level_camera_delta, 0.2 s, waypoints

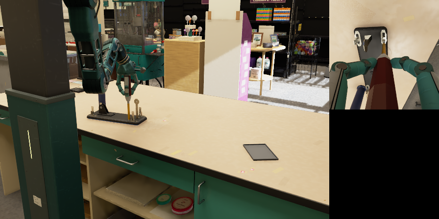R -186 383 1578, -1 100 1, -83 -1 -56, 24, tips 0 -23 152, 18 10 152, -15 8 152. Base. Camera 543, 0 28 96, 100 1 0

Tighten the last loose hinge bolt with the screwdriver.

R501503500500500500485t500529483i481477484m517478486 B500500500
